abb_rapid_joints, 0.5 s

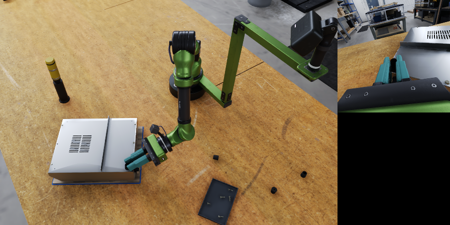R joints -47 44 6 116 -140 82 -44, 439 261 86, 96 -12 -25, -13 -99 0, 16. Camera 634 804 997, -36 -55 -75, -83 56 -1
MoveAbsJ [-46.6,43.9,5.6,116.1,-139.9,81.9,-43.7], vmax, fine, tool0;
g_MoveTo 16.3;

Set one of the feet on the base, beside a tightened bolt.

MoveAbsJ [-46.6,44.0,5.5,116.1,-140.0,81.9,-43.6], vmax, fine, tool0;
g_MoveTo 31.3;
